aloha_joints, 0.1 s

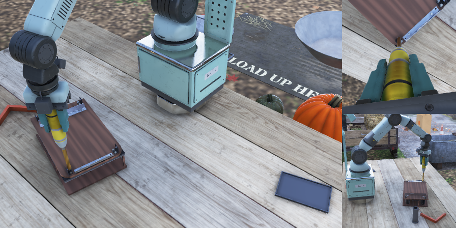R joints -1 39 9 89 -7 52 -30, 531 35 247, -1 0 -100, -67 74 0, 33. Camera 835 708 871, -56 -51 -66, -67 75 -1
[-0.017, 0.681, 0.158, 1.561, -0.127, 0.913, -0.520, 0.35]

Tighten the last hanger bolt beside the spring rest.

[-0.017, 0.687, 0.157, 1.561, -0.129, 0.907, -0.521, 0.01]
